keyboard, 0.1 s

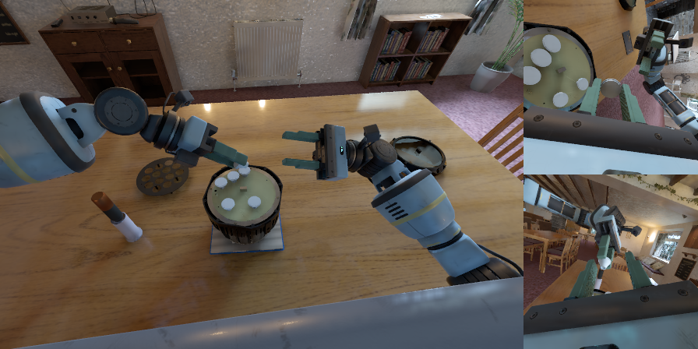R 56 307 337, -96 -25 -12, 2 -48 87, 46. L -52 326 322, 79 60 8, 57 -68 -46, 31. Base. Camera 628, 0 75 66, 100 0 0

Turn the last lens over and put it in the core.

R> d22 w2 L> d9 f11 w1 k1 j7 x31
